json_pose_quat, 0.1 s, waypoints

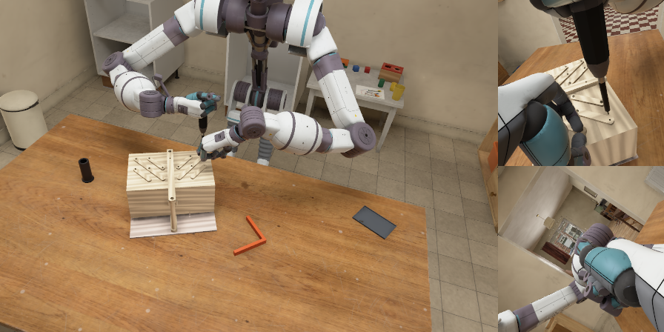R 430 -17 402, -76 64 4, 64 76 1, 0, tips 70 123 96, 32 46 75, 7 44 71. L 532 -3 203, -22 -13 -97, -50 87 0, 0, tips 25 -46 133, 27 -70 135, 9 -54 93. Base. Camera 1587 381 1150, -74 -17 -65, -29 95 8
{"right": {"position": [0.430, -0.017, 0.402], "rotation": [0.676, -0.234, -0.653, -0.251], "gripper": 0.000, "thumb": [0.070, 0.123, 0.096], "index": [0.032, 0.046, 0.075], "middle": [0.007, 0.044, 0.071]}, "left": {"position": [0.532, -0.003, 0.203], "rotation": [0.126, 0.257, -0.958, 0.034], "gripper": 0.000, "thumb": [0.025, -0.046, 0.133], "index": [0.027, -0.070, 0.135], "middle": [0.009, -0.054, 0.093]}, "base": [0.000, 0.000, 0.000]}

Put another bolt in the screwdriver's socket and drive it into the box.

{"right": {"position": [0.430, -0.017, 0.400], "rotation": [0.675, -0.233, -0.654, -0.250], "index": [0.032, 0.049, 0.075], "middle": [0.007, 0.047, 0.069]}, "left": {"position": [0.532, -0.003, 0.204], "rotation": [0.128, 0.257, -0.957, 0.037], "gripper": 0.001}, "base": [0.000, 0.001, 0.000]}
